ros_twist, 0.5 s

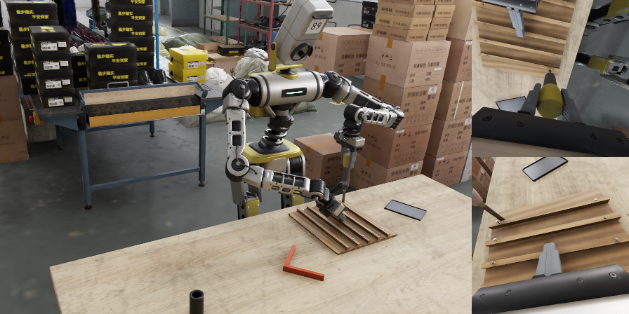R 400 68 37, -1 70 -71, 100 2 0, 0. L 284 165 198, 1 2 -100, -100 2 -1, 36. Base. Camera 1486 -1018 897, -80 45 -39, 47 88 5

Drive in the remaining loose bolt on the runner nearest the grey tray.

right_twist: {linear: {x: 0.000, y: 0.000, z: 0.000}, angular: {x: 0.00, y: 0.00, z: 0.00}}
right_gripper: {position: 0.000}
left_twist: {linear: {x: 0.000, y: 0.000, z: 0.000}, angular: {x: 0.00, y: 0.00, z: 0.00}}
left_gripper: {position: 0.000}
cmd_vel: {linear: {x: 0.000, y: 0.000}, angular: {z: 0.000}}
